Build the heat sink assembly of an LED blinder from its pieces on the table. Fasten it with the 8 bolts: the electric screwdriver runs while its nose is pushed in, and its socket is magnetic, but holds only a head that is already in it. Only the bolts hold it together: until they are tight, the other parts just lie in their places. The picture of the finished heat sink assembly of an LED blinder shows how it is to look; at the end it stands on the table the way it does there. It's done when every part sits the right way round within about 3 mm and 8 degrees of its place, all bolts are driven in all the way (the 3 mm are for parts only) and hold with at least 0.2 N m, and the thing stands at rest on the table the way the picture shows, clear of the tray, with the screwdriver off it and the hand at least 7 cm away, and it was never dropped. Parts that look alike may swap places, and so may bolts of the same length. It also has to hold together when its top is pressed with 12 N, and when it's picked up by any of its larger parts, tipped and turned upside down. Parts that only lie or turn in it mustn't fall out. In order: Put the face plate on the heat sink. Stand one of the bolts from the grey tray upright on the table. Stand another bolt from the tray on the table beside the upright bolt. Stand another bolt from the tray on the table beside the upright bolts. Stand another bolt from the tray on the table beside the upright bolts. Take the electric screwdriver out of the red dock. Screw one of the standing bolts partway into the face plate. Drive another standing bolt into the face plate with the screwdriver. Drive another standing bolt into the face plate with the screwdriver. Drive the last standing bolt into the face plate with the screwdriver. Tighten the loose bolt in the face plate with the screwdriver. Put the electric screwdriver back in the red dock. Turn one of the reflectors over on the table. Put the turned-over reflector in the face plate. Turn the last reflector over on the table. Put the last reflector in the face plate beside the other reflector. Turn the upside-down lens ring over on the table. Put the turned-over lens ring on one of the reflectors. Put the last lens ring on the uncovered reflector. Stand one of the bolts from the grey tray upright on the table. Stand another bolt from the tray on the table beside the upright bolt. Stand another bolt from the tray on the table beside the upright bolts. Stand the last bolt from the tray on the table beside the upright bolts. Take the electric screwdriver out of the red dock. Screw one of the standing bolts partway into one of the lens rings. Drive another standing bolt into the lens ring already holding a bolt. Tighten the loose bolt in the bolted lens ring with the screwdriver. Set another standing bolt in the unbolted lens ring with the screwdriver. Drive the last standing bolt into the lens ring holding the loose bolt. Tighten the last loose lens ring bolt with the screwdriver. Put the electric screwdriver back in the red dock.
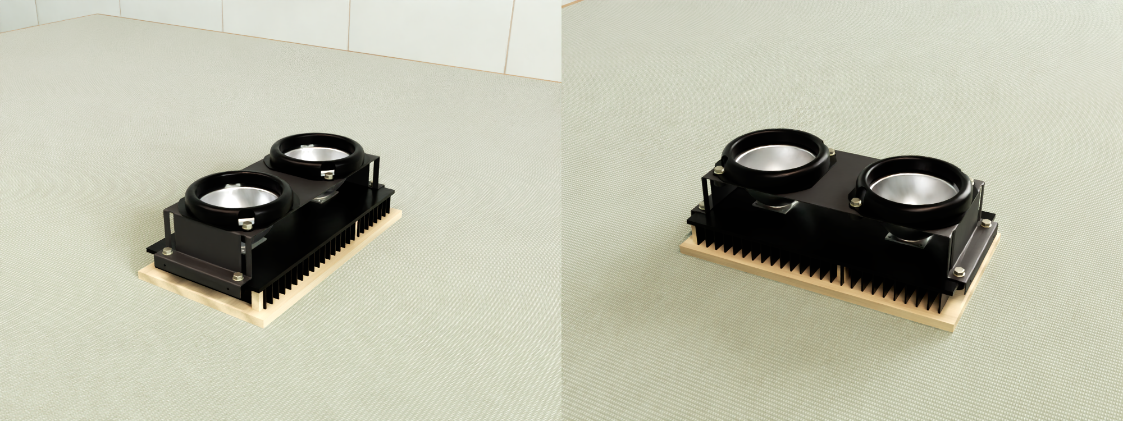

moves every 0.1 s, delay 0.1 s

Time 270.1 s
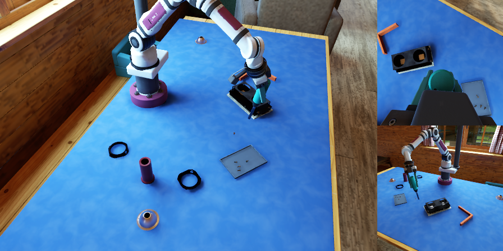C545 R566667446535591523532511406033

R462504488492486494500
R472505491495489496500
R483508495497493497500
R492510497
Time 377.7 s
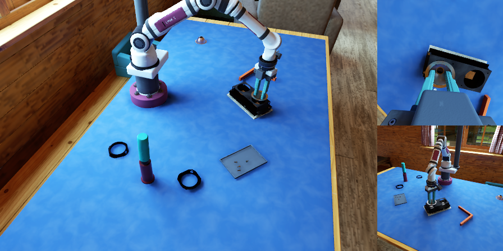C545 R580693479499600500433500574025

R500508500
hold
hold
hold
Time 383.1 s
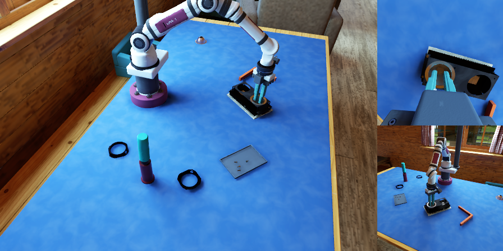C545 R580697479499600498433501574017

hold
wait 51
R500497500
R500492500
R499488502501499500500
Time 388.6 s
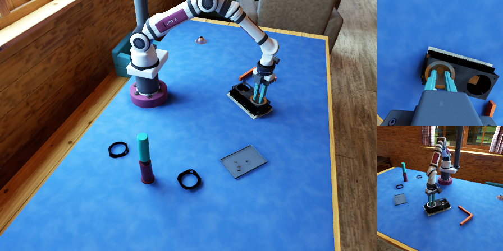C545 R580696479499600499433501574018

R497487506501499499500
R495490515503498498500
R492493524505497498540
R488495534507495497540
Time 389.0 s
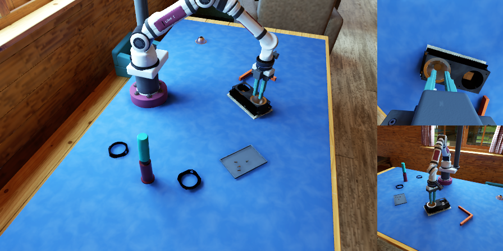C545 R578692483501600501431500572018

R485496542509494496540
R483496549511494496533
R481496553512493496500
R480496555512493496500
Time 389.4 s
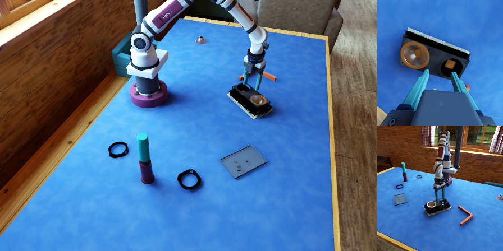C545 R572690502507599514425496566062

R480496555512493495500
R480497555512493495500
R480499555512493496500
R480500556513493496500
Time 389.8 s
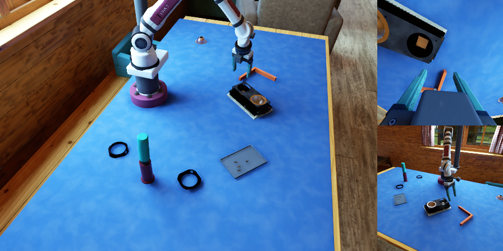C545 R564688524512595530418492557062

R480501556513493495500
R481500555512492495500
R482498554512492495500
R481498554513493495500
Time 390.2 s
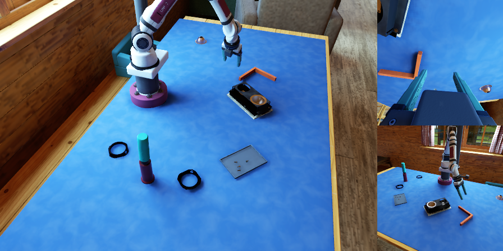C545 R556689547514588546412490547062

R480499553513493495500
R479500553512493495500
R478502555512492495500
R479503556513492495500
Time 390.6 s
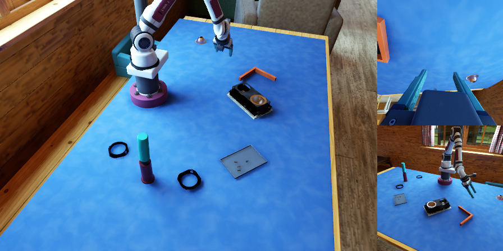C545 R547688570515578561408489537062

R480502556513493495500
R481502555513493495500
R480502556512493495500
R480503555512493494500
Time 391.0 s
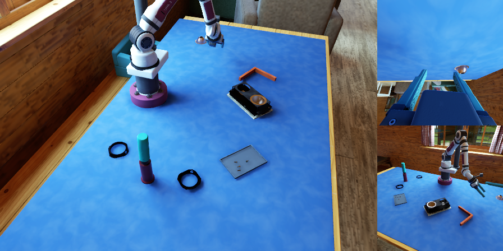C545 R539690593513566574404491525062

R480505554513493494500
R481507552513493495500
R481508551512493495500
R482507548511493495500
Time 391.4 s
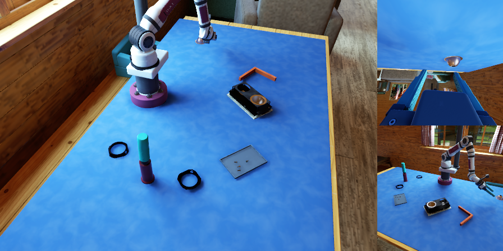C545 R531692615510552585401495514062

R483507543510494496500
R486509534509495497500
R489512524506496497500
R493515514504498498500
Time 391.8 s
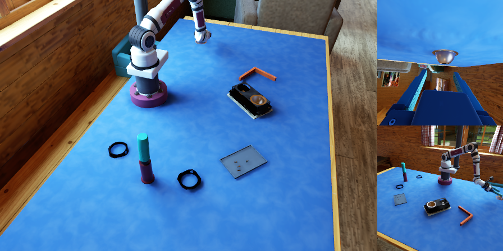C545 R524696631505541591400499506062

R496517507
R499516502
R500511500
R500506499
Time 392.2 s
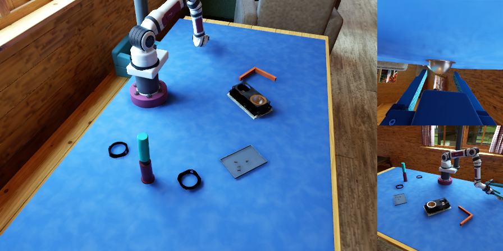C545 R523702634505539592400500505062

hold
hold
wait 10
R500501500
R500502500
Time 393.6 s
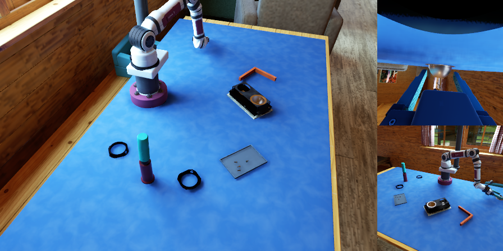C545 R523703634505539592400500505062

R501504500
R501505501
R500506501
R500505500
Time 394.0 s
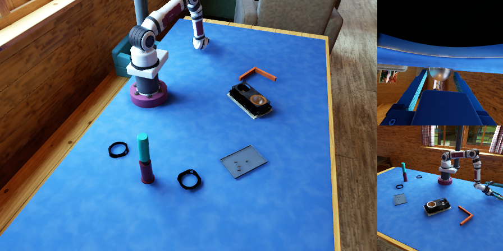C545 R523705634505539592400500505062

R500504500
R500503500
hold
R500500499
